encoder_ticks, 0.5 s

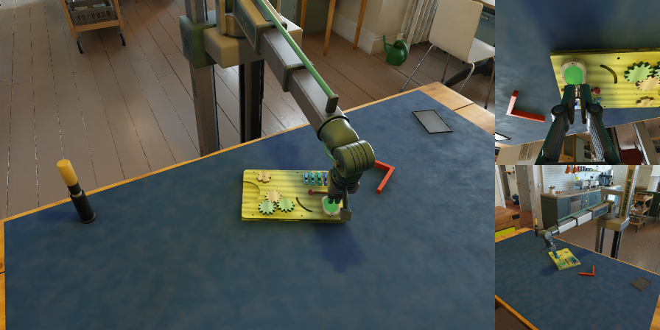R joints 8 83 189 189 7 -102 -160, 805 -82 114, -30 17 -94, -47 -88 -1, 6. Torso joints 693. Base. Camera 1320 -602 872, -66 33 -67, 45 90 0
2141,2997,189,189,2129,886,231,6,693,0,0,2048

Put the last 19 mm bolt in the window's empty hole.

2133,2965,191,191,2129,918,229,7,693,0,0,2048
